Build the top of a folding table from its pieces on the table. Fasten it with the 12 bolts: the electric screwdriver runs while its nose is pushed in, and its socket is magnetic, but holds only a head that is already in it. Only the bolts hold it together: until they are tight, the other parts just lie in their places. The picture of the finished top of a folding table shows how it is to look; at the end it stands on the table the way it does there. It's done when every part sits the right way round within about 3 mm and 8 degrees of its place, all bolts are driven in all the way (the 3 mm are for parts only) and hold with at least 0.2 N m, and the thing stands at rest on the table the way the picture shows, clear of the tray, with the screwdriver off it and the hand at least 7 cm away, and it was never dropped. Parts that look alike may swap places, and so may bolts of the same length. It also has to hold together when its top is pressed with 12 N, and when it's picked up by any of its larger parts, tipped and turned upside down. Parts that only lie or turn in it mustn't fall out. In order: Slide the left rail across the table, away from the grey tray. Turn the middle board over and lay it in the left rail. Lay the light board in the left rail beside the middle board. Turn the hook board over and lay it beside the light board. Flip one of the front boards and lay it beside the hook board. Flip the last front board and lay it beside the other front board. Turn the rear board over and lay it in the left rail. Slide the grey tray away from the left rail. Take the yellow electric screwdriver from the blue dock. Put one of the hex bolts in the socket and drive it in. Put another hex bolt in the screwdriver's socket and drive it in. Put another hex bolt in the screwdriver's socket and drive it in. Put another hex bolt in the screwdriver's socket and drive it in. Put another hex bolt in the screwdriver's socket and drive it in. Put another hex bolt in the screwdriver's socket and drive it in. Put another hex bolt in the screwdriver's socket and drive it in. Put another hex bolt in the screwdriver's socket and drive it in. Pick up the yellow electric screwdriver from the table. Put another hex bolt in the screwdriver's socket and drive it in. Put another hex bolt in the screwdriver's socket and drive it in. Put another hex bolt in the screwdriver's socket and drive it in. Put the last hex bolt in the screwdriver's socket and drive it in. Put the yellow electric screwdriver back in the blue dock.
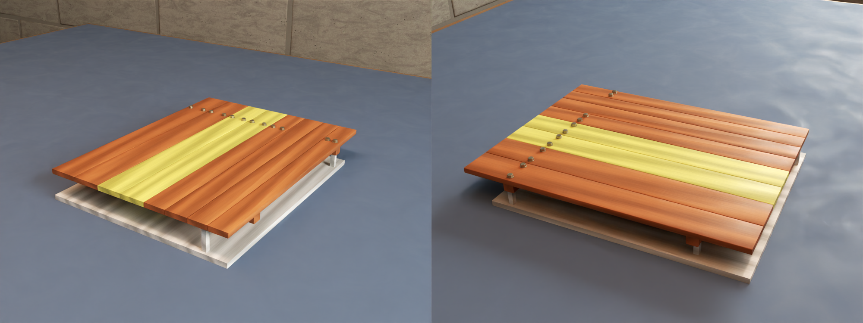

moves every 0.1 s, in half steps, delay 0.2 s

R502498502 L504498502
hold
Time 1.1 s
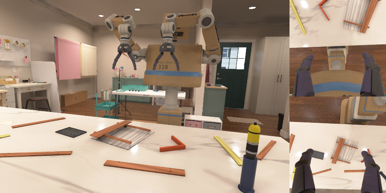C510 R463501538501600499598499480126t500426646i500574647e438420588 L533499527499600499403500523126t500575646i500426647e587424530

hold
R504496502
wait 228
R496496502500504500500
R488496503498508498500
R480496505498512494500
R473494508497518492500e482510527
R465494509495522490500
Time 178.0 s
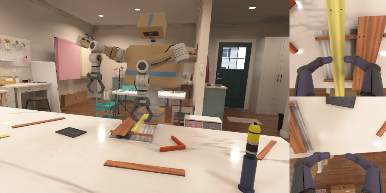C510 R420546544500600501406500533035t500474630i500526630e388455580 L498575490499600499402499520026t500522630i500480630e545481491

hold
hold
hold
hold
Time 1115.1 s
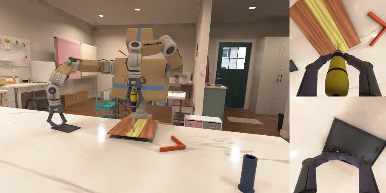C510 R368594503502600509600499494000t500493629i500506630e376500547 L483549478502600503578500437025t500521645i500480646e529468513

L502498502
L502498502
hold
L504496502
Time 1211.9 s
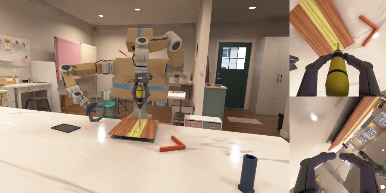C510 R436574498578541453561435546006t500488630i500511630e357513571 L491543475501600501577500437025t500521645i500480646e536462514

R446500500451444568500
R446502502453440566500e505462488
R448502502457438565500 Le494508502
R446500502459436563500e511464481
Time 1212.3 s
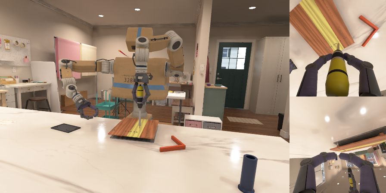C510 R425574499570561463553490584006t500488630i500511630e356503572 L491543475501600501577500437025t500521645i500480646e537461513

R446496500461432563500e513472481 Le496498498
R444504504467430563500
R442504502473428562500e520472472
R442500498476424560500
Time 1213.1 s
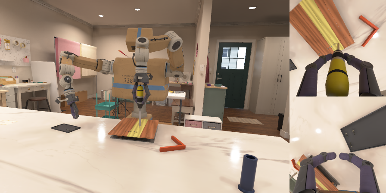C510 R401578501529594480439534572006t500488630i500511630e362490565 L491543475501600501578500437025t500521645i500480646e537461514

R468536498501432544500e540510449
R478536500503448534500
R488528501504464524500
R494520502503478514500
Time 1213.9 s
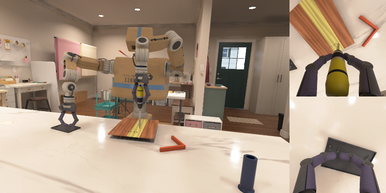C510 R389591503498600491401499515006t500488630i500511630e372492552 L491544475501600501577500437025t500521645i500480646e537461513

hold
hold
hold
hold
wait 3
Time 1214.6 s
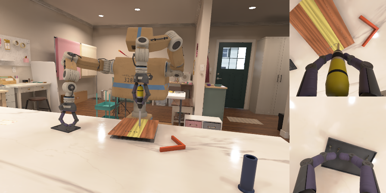C510 R390591503498600491401499515006t500488630i500511630e372492552 L491543475501600501577500437025t500521645i500480646e537461513

hold
hold
hold
hold
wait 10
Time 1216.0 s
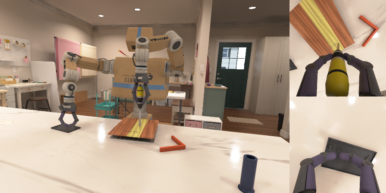C510 R390591503498600491401499515006t500488630i500511630e372492552 L491543475501600501577500437025t500521645i500480646e537461513

hold
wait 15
R502498502
R502504502
R500512502
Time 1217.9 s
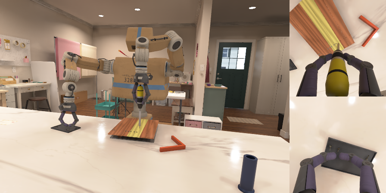C510 R390591503498600491401499515006t500488630i500511630e372492552 L491543475501600501577500437025t500521645i500480646e537461513

R500516502e502524496
R502514502 Le494506498
R502512502e502522496
R504504500 Le496498496
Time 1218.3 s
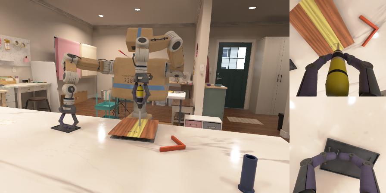C510 R389595503498600491401499515006t500488630i500511630e372494551 L491544475501600501577500437025t500521645i500480646e537462513

R502506506 Li500533484
R502500502
hold
hold
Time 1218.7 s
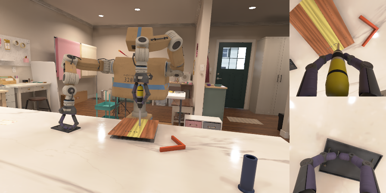C510 R390596503498600491401499515005t500489629i500511630e373496551 L491543475501600501578500437025t500521645i500480646e537461513

R502500502t500502500i500497499
R502502502t500503498i500494497 L502496502
R502504504t500504498i500493496
R500504504t500504499
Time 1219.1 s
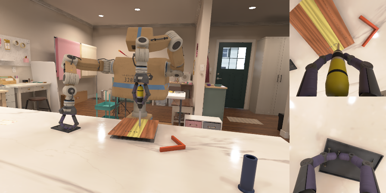C510 R390596503498600491401499515004t500489629i500510630e373496551 L491544475501600501577500437025t500521645i500480646e537461513

Ri500496499
hold
hold
hold
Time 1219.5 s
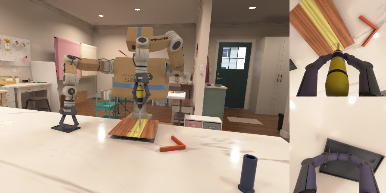C510 R390597503498600491401499515000t500492627i500507628e373497551 L491543475501600501577500437025t500521645i500480646e537461513

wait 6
R500500504t500502500
R500498504i500497499
R500492504t500501500
R500488504
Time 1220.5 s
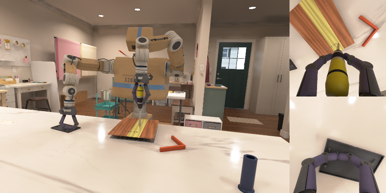C510 R390597503498600491401499515000t500492628i500506628e373497551 L491544475501600501577500437025t500521645i500480646e537461513

R502484502i500497499
R502484500t500502500
R502488500
R502492502
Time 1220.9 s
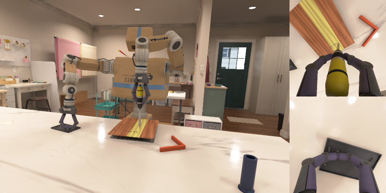C510 R390595503498600491401499515000t500492628i500506629e372496551 L491543475501600501577500437025t500521645i500480646e537461513

Rt500502499i500496498
hold
hold
hold
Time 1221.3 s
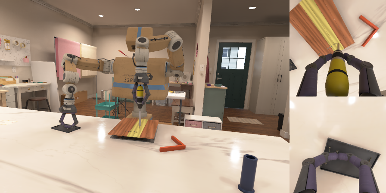C510 R390594503498600491401499515000t500493629i500507630e372495551 L491543475501600501577500437025t500521645i500480646e537461513

hold
hold
hold
hold
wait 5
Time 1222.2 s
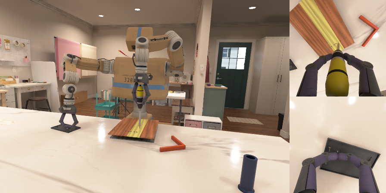C510 R390594503498600491401499515000t500493629i500507630e372495551 L491543475501600501577500437025t500521645i500480646e537461513

hold
hold
hold
hold
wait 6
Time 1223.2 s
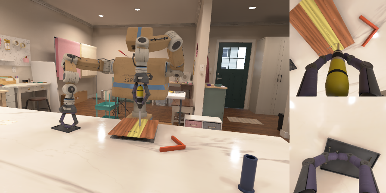C510 R390594503498600491401499515000t500493629i500507630e372495551 L491544475501600501577500437025t500521645i500480646e537461513

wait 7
L504500504
L504506504
L506512504
L506516502
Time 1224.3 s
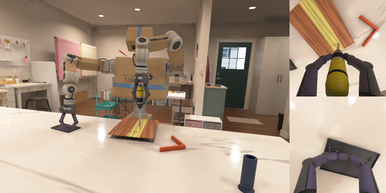C510 R390594503498600491401499515000t500493629i500507630e372495551 L491544475501600501578500437025t500521645i500480646e537461513

L506516502
L504512502
L504504504
L504500502
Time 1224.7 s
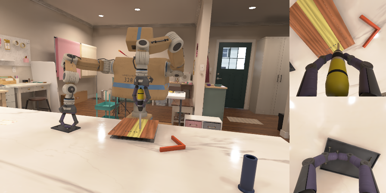C510 R390594503498600491401499515000t500493629i500507630e372495551 L491548475501600501578500437025t500521645i500480646e538463511

hold
L502498502
hold
hold
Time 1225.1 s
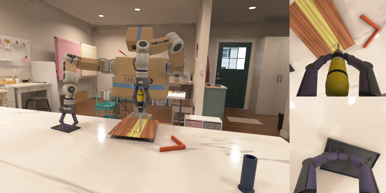C510 R390594503498600491401499515000t500493629i500507630e372495551 L492549475501600501577500437025t500521645i500480646e538464511

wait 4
Ri500495497
hold
hold
L504498504
hold
hold
hold
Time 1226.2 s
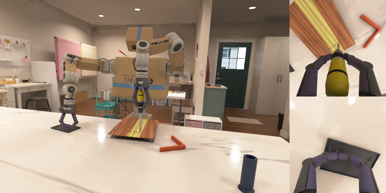C510 R390594503498600491401499515000t500493629i500506630e372495551 L492549475501600501577500437025t500521645i500480646e538464511

L504496502
hold
L504498502
hold
L504496504
L502496506
hold
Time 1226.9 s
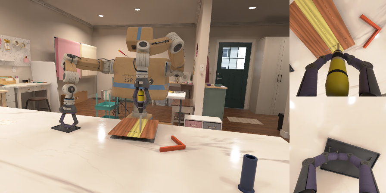C510 R390594503498600491401499515000t500493629i500506630e372495551 L492549475501600501577500437025t500521645i500480646e538464511

hold
L500496502
hold
L502498502
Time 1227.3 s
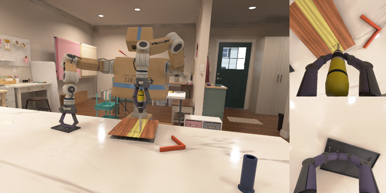C510 R390594503498600491401499515000t500493629i500506630e372495551 L492549476501600501577500437025t500521645i500480646e538464511

L502498500
L504498500
hold
L506496502
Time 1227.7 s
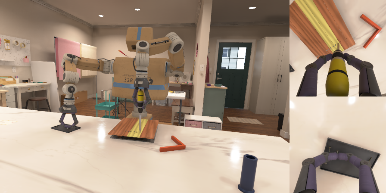C510 R390594503498600491401499515000t500493629i500506630e372495551 L491549475501600501578500437025t500521645i500480646e538464511

hold
L504498504
hold
hold
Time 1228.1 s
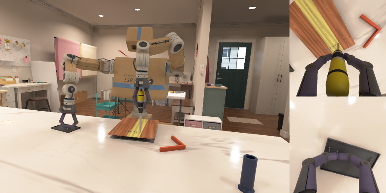C510 R390594503498600491401499515000t500493629i500506630e372495551 L492549475501600501578500437025t500521645i500480646e538464511

L502496504
hold
hold
L502496502e502554472
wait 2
